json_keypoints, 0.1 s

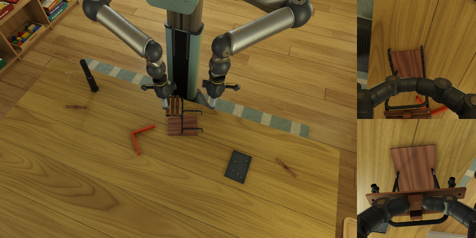R 481 145 199, -7 15 -99, -94 -34 2, 13, tips 0 -17 129, 23 78 145, 0 14 129, -23 84 143. L 454 345 264, 0 0 -100, 99 17 0, 0, tips 0 7 128, 23 -81 144, 0 -4 130, -23 -80 144. Base. Camera 1104 439 1143, -50 -19 -85, -36 93 0
{"right": {"points": [490.2, 126.6, 317.7, 496.8, 150.2, 199.1, 465.8, 138.9, 199.7], "thumb": [0.0, -16.9, 128.7], "index": [23.0, 77.9, 145.2], "middle": [0.0, 13.8, 129.3], "ring": [-23.0, 83.8, 143.2]}, "left": {"points": [454.2, 344.8, 384.0, 463.7, 346.7, 263.9, 444.0, 343.3, 264.0], "thumb": [0.0, 7.1, 127.6], "index": [23.0, -80.5, 143.9], "middle": [0.0, -4.3, 129.8], "ring": [-23.0, -80.3, 143.6]}, "base": [0.0, 0.0, 0.000]}

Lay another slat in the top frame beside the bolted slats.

{"right": {"points": [491.5, 127.8, 312.8, 491.9, 149.1, 194.3, 473.1, 142.3, 194.6], "thumb": [0.0, -13.9, 126.5], "index": [23.0, 77.1, 145.0], "middle": [0.0, 7.2, 126.3], "ring": [-23.0, 88.9, 139.3]}, "left": {"points": [454.1, 344.8, 384.0, 463.7, 346.8, 263.9, 444.0, 343.4, 264.0], "thumb": [0.0, 5.6, 126.7], "index": [23.0, -80.6, 144.0], "middle": [0.0, -0.7, 127.2], "ring": [-23.0, -80.9, 143.5]}, "base": [0.0, -0.1, 0.000]}
